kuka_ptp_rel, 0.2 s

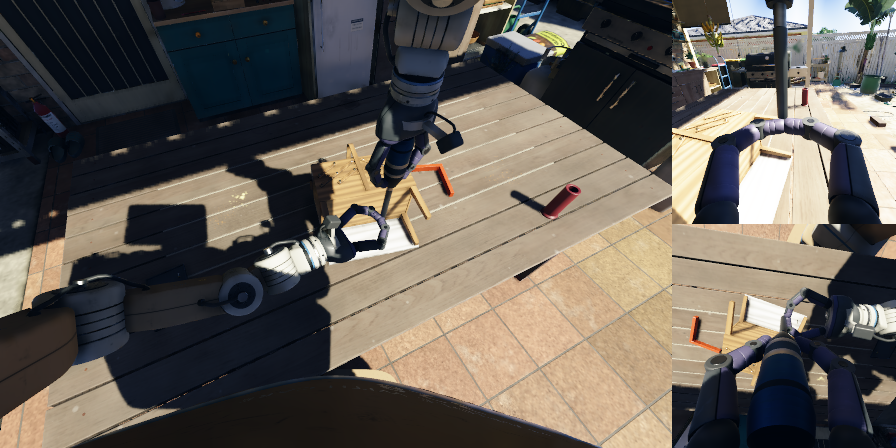R joints 120 1 -115 79 -71 34 48, 424 -96 343, 1 0 -100, -50 87 0, 22, tips 0 -21 145, 0 18 146. L joints 37 16 -86 81 21 5 132, 429 -97 223, 51 -86 0, -86 -51 0, 0, tips 0 6 129, 0 -4 130. Torso joints 586. Base. Head 0 55. Camera 90 0 685, 57 0 -82, 0 -100 0

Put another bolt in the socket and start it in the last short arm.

R: GRIP(7.5)
L: PTP_REL {A1 -0.34, A2 -0.45, A3 0.02, A4 -1.08, A5 0.12, A6 0.73, A7 -0.09}
L: GRIP(0.5)
